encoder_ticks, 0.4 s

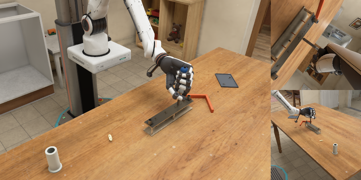R joints -1 26 119 32 -48 -91, 775 -99 167, 63 -75 -18, 73 66 -19, 0, tips 49 92 145, 29 59 90, 8 55 92, -14 51 85, -32 49 81. Torso joints 448. Base. Camera 1228 -779 717, -60 58 -55, 69 73 1
2040,2347,3397,2411,1500,1008,0,49,92,145,29,59,90,8,55,92,-14,51,85,-32,49,81,448,0,0,2048

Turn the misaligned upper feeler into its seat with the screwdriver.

2041,2348,3396,2408,1507,1009,0,49,92,145,29,59,84,7,66,88,-16,62,81,-31,55,71,448,0,0,2048
